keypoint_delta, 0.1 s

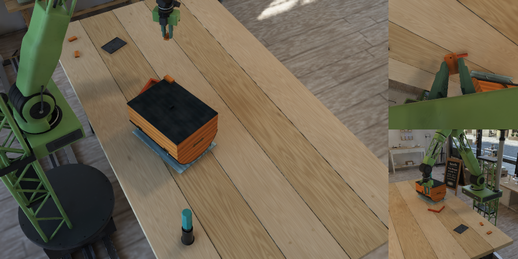R -127 1143 1476, 0 100 0, 95 0 -33, 21. Base. Camera 1368, -1 77 63, 100 1 0

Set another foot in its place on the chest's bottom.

R500500500520500493481500506 B496452540
